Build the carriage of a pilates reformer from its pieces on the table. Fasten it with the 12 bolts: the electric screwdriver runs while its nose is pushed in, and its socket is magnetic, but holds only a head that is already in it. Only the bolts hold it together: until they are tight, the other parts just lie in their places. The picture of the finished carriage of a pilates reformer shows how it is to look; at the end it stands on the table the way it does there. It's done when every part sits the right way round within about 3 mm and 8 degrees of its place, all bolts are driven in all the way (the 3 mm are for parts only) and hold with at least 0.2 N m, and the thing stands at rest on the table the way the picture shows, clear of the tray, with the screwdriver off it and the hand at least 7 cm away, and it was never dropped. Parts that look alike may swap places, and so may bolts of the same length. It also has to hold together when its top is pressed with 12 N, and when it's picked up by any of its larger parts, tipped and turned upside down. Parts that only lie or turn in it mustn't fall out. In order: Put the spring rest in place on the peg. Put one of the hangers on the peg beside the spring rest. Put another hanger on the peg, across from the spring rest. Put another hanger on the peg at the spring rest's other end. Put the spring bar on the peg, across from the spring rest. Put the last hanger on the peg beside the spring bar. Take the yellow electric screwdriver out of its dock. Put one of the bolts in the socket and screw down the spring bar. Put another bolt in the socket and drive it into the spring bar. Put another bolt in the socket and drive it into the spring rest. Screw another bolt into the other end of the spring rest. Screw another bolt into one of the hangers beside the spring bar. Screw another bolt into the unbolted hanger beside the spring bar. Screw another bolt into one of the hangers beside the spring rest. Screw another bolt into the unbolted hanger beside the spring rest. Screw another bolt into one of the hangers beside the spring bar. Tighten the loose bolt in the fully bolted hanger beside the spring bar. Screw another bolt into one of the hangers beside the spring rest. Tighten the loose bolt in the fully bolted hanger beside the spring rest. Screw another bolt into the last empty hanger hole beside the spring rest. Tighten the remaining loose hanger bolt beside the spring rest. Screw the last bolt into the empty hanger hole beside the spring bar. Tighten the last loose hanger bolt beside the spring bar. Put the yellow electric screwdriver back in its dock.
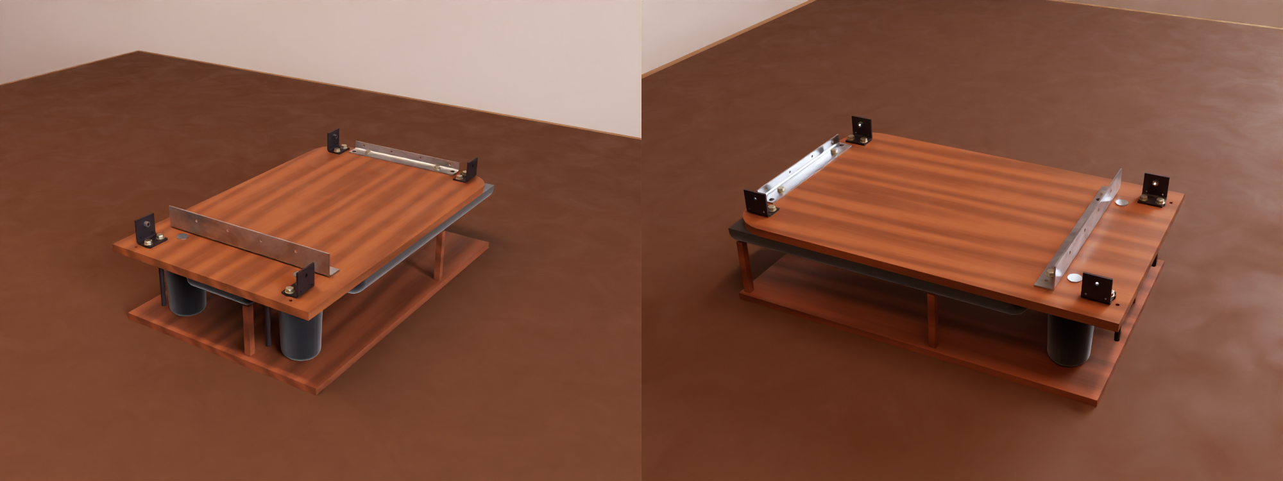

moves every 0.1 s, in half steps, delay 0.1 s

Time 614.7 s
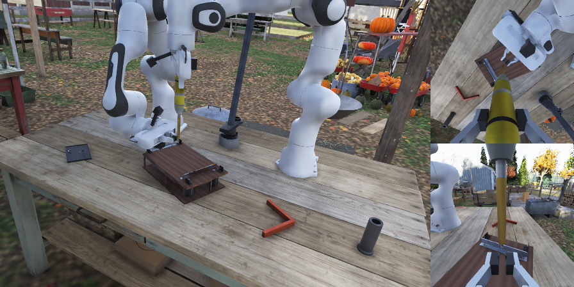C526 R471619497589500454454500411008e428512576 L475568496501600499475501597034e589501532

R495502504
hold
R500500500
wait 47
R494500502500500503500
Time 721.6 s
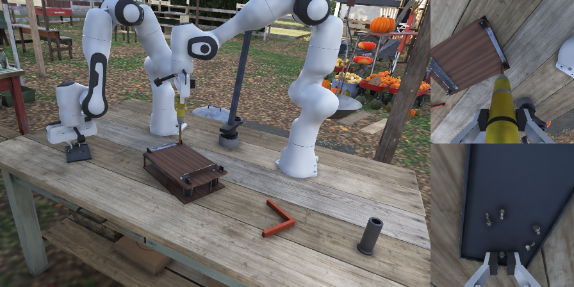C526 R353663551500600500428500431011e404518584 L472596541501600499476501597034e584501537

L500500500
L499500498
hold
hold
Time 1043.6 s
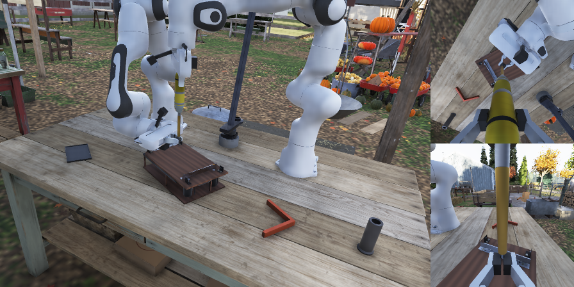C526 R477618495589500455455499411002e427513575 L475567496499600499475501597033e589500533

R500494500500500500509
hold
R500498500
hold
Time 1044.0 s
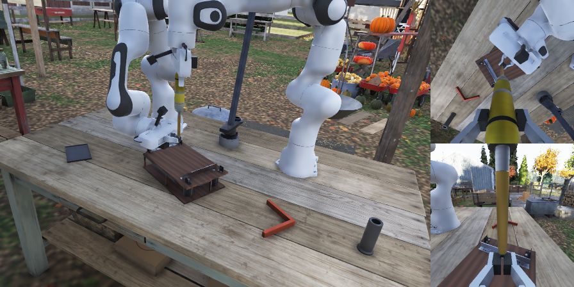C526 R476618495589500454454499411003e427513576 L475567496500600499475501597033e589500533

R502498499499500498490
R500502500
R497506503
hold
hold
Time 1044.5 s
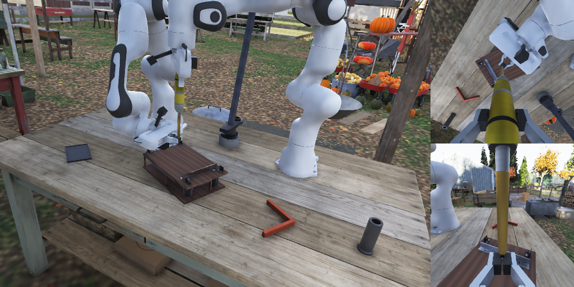C526 R476618495589499454454499411002e426513575 L475567496500600499475501597033e589500533

R497498500
R497496500
R500492500
R502492499
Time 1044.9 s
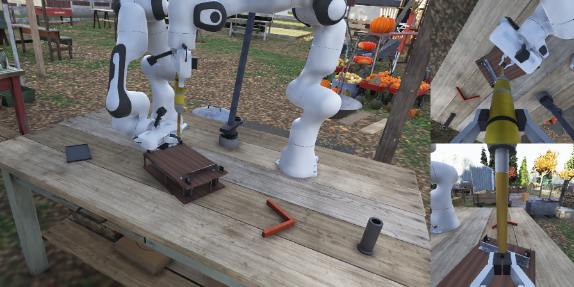C526 R476618495589500454454499411002e426513576 L475567496499600499475501597033e589500533

R502490499
R500488500
hold
R500494500
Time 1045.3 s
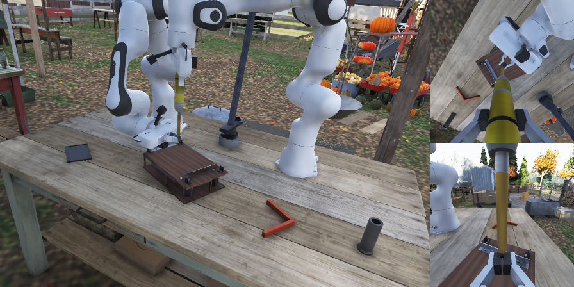C526 R476617495589500454454499411002e427512577 L475566496500600499475501597033e589500533

hold
hold
R500498500
R500502500
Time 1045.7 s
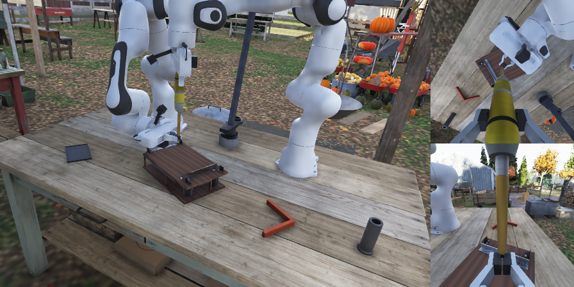C526 R476616495589500454454499411002e427512577 L475566496499600499475501597033e589500533

hold
hold
hold
R500500500
hold
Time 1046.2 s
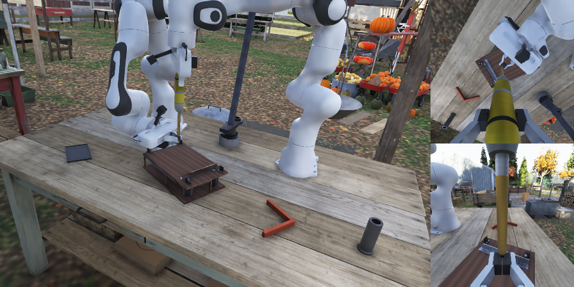C526 R476617495589500454454499411001e427512577 L475566496499600499475501597033e589500533

hold
hold
hold
hold
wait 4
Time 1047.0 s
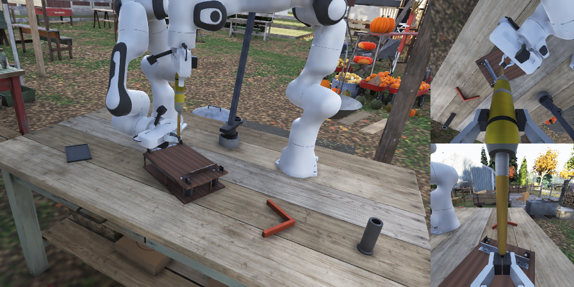C526 R476617495589500454454499411001e427512577 L475567496499600499475501597033e589500533

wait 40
R500502500500500500514
R500502500500500500508
hold
hold
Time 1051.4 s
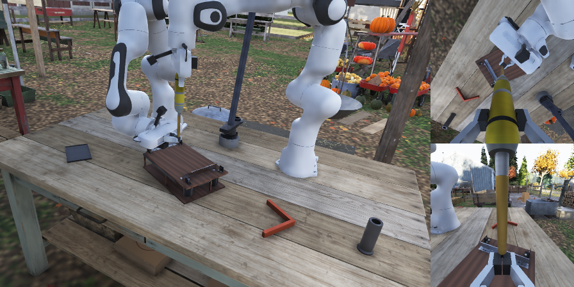C526 R476618495589500454454499411007e427513576 L475567496499600499475501597033e589500533

R498498501
R489500506
R480502511
R470508514
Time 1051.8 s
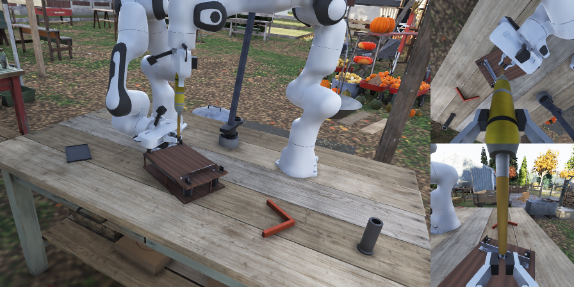C526 R475617495589500455455499411008e427512577 L475567496499600499475501597033e589500533

R470510514
R482508509
hold
hold
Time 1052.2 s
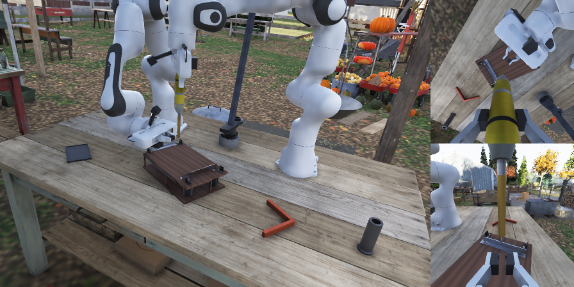C526 R470619498589500454454499411008e425513577 L475567496500600499475501597033e589500533

hold
hold
hold
hold
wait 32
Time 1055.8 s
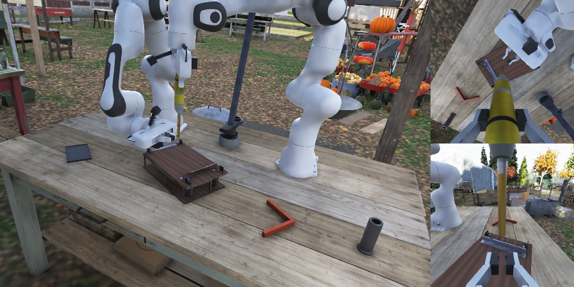C526 R470619498589500454454499411008e425513577 L475567496500600499475501597033e589500533

hold
hold
hold
hold
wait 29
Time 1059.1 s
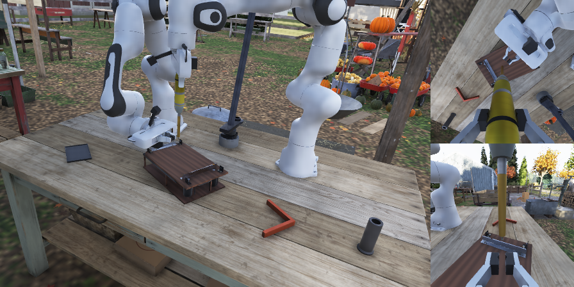C526 R470619498589500454454499411008e425513577 L475567496500600499475501597033e589500533

hold
hold
hold
hold
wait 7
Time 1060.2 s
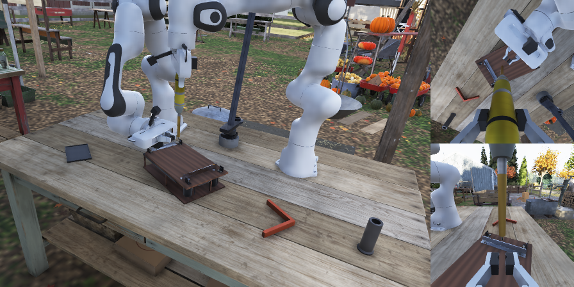C526 R470619498589500454454499411008e425513577 L475567496500600499475501597033e589500533

hold
hold
hold
hold
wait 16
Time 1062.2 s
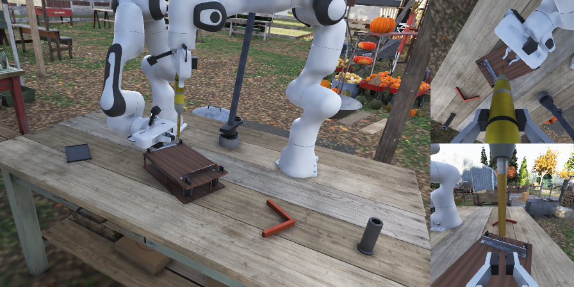C526 R470619498589500454454499411008e425513577 L475567496500600499475501597033e589500533

R498500501500500500503
R486500509500500503500
R470498514498500510512
R451490519490498523500
R437482520485496538510
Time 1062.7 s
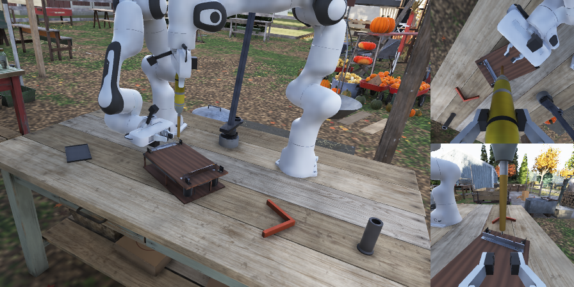C526 R466619500589503454455496411020e425512579 L475567496500600499475501597033e589500533

R425476519482494548500 L503498495
R421470517480492552511 L507500487
R419464514480488552500 L512500477
R418460510482486551510 L514502473
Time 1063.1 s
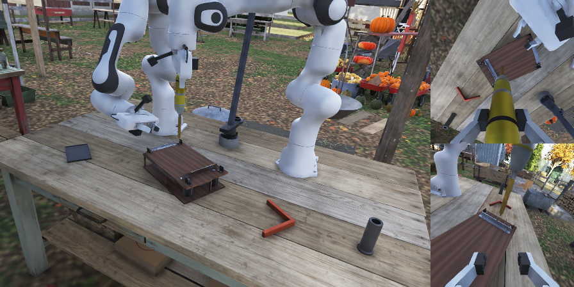C526 R450613504586527456465469412041e431504592 L476568494500600499475501597033e590500533

R418458510483484552500 L518502465
R418458510483482552511 L521504460
R415456510485478551500 L525506451
R415456510486476550508 L526512446
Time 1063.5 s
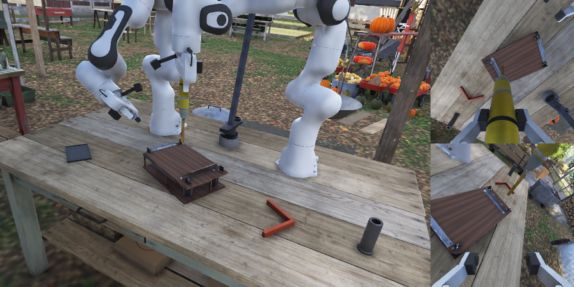C526 R433605506576552461491449415062e438501604 L480569486499600499476501597033e591500532

R416454511488474548500 L526518443
R416456511489470547500 L524522444
R415458510491468549500 L524528447
R417458508493466549500 L522532454
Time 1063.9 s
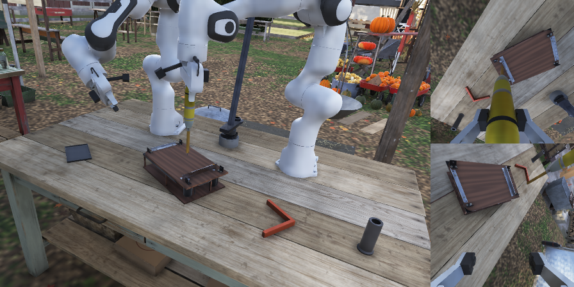C526 R415595509561573469527444422070e442500611 L486573475500600499475501597033e591500530

R417460508495464548500 L517540461
R415462507496462547500 L512548470
R416466504499458547500 L507552487
R417470503504456546500 L505546496
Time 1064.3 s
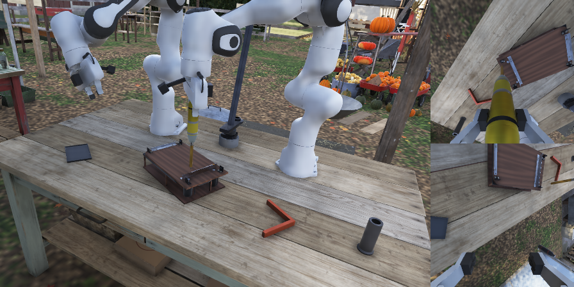C526 R395586510537591481569460440070e442499612 L489584467500600499475501597033e589501527

R420478506506452546500 L503540500
R425488506509450546500 L500534500
R441508507512450544500 L500524500
R457528504515456537500 L498514501
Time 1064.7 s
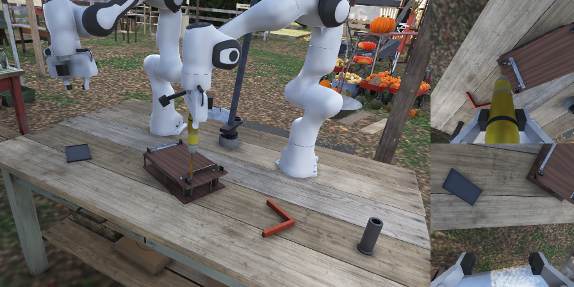C526 R381583511513599493592486464070e440500610 L489591467500600499476501597033e587501526

R478542502510474522500 L498506501
R494542499505490509500
R502526499 L500498500
R502510499
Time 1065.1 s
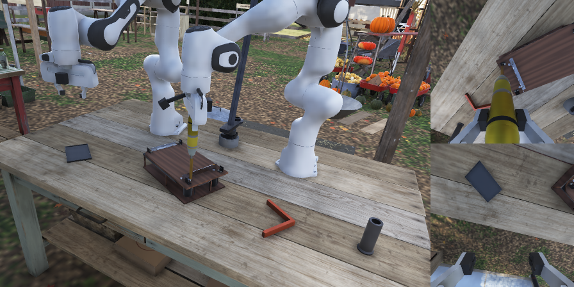C526 R377591512500600501598500480070e438500607 L489593467500600499476501597033e586502526

hold
hold
hold
hold
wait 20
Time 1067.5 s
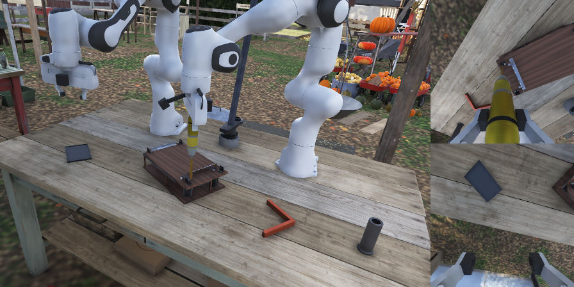C526 R377591512500600501598500479070e438500607 L489593467500600499476501597033e586502526

hold
hold
hold
hold
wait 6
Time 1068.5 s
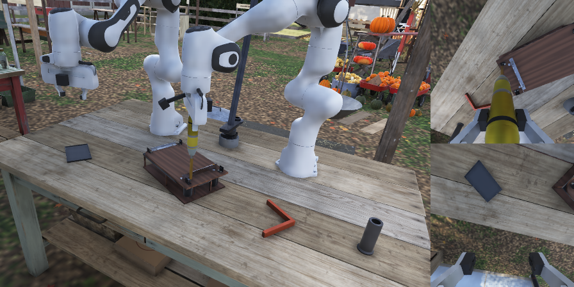C526 R377591512500600501598500479070e438500607 L489593467500600499476501597033e586502526

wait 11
L499498498
L497500497
L497504497
L500506497
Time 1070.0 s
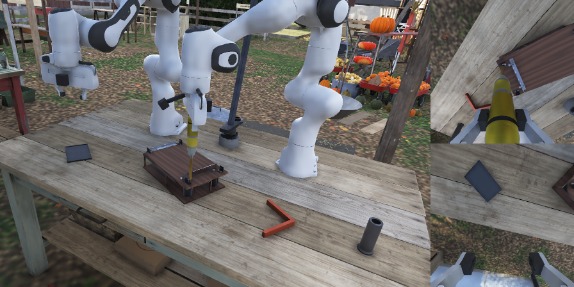C526 R377591512500600501598500479070e438500607 L489593467500600499476501597033e586502526

L502506499
L500504500
L500504500
hold
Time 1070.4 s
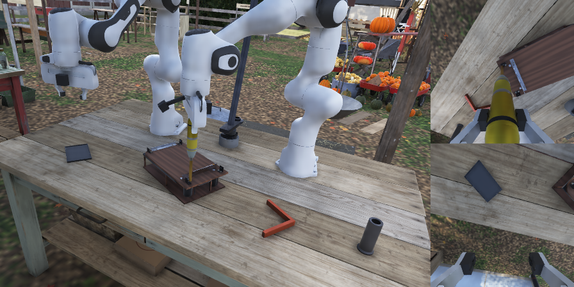C526 R377591512500600501598500479070e438500607 L489595467500600499475501597033e585502525

L500500500
hold
L500500500
hold
L499500498
hold
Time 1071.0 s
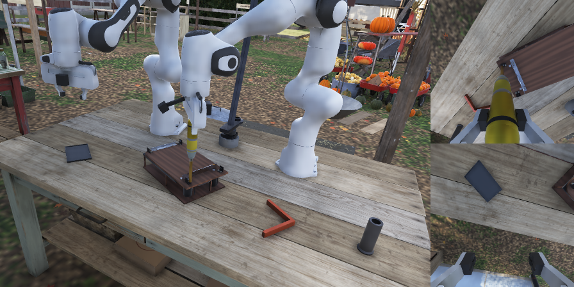C526 R377591512500600501598500479070e438500607 L489595467500600499476501597033e585502525

hold
L501498502
hold
L501498502
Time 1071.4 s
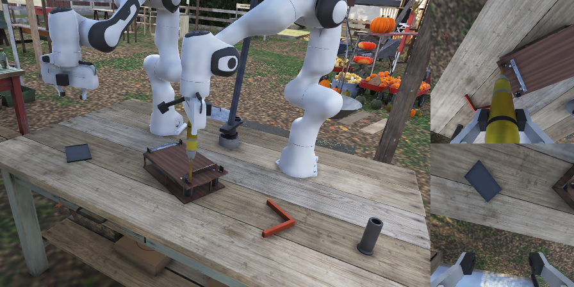C526 R377591512500600501598500479070e438500607 L489596467500600499476501597033e585502525

L501498502
hold
hold
hold
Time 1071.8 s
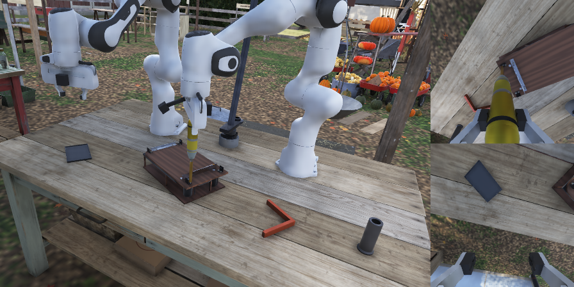C526 R377591512500600501598500479070e438500607 L489596467500600499476501597033e585502525

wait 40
L500500500
L500502500
L500502500
L500500500
L500500500
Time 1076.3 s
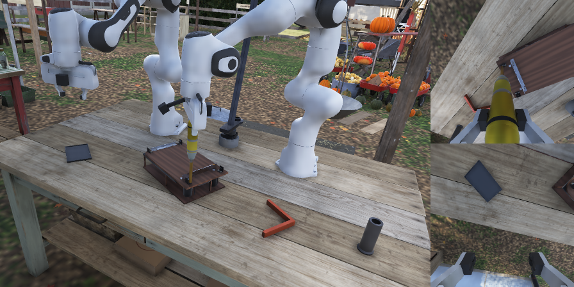C526 R377591512500600501598500479070e438500607 L489596467500600499476501597033e585502525

hold
L501500502
hold
L500500500
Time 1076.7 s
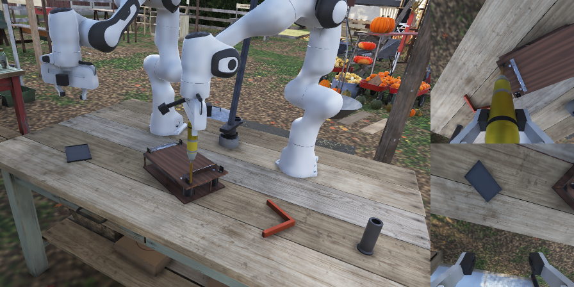C526 R377591512500600501598500479070e438500607 L489597467500600499476501597033e585502525

hold
hold
hold
hold
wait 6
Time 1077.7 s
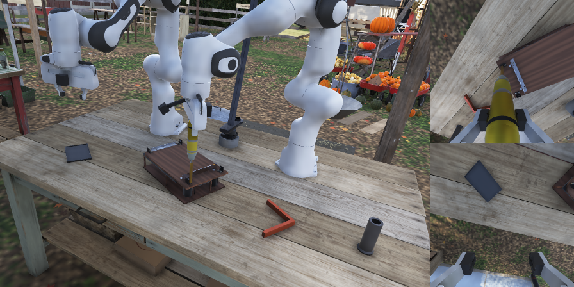C526 R377591512500600501598500479070e438500607 L489597467500600499476501597033e585502525

hold
L500502500
L500504500
L500508500
L500510500
L500510500
hold
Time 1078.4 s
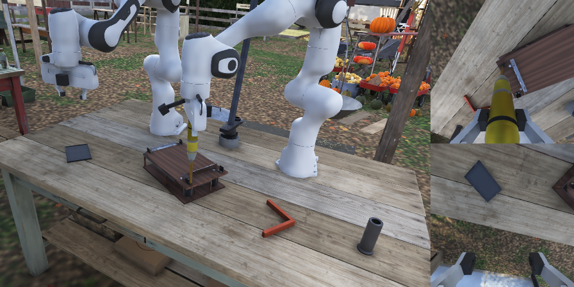C526 R377591512500600501598500479070e438500607 L489597467500600499476501597033e585502525

L500510500
hold
L500510500
hold
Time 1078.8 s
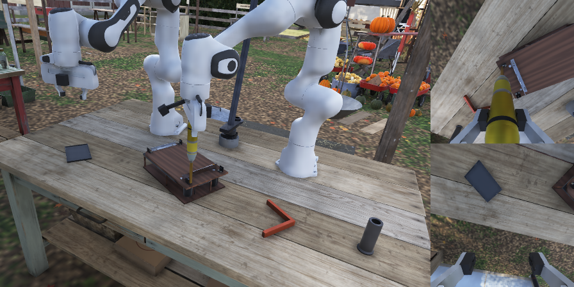C526 R377591512500600501598500479070e438500607 L489598467500600499476501597033e584502525

L500510500
L500512500
hold
hold
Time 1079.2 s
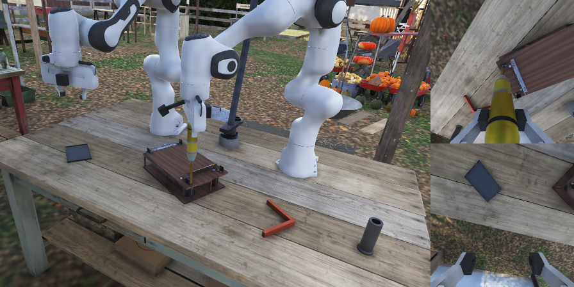C526 R377591512500600500598500479070e438500607 L489598467500600499475501597033e584502525

hold
hold
hold
hold
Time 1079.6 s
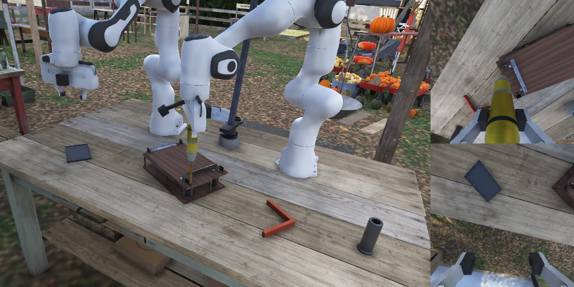C526 R377591512500600500598500479070e438500607 L489598467500600499475501597033e584502525

hold
hold
hold
hold
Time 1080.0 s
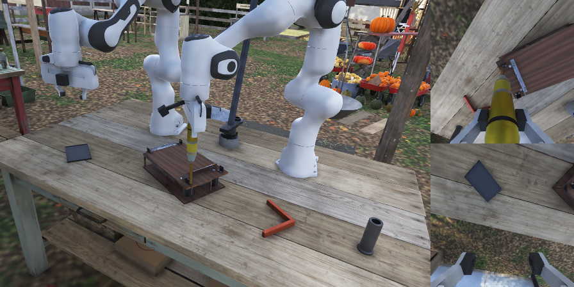C526 R377591512500600500598500479070e438500607 L489598467500600499476501597033e584502524

hold
hold
hold
hold
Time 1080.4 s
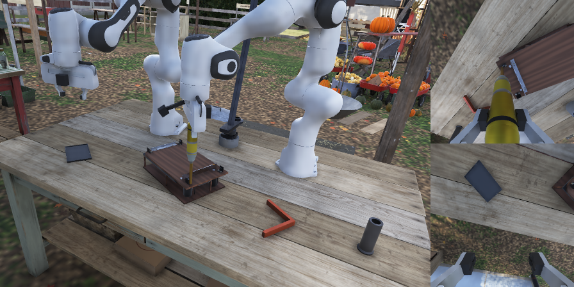C526 R377591512500600500598500479070e438500607 L489598467500600499476501597033e584502524

hold
hold
hold
hold
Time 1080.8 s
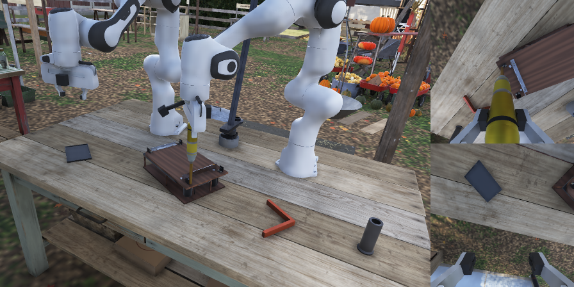C526 R377591512500600500598500479070e438500607 L489598467500600499475501597033e584502524

hold
hold
hold
hold
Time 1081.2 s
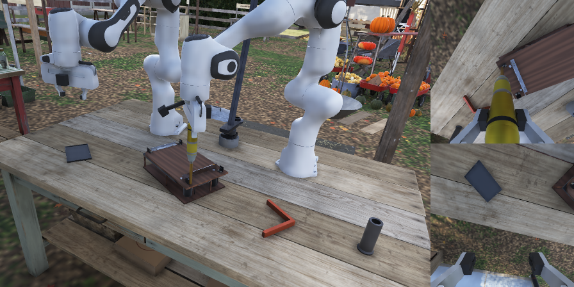C526 R377591512500600500598500479070e438500607 L489598467500600499475501597033e584502524

hold
L500506500500498500500
L500500500500492500500
L500492500498490501500
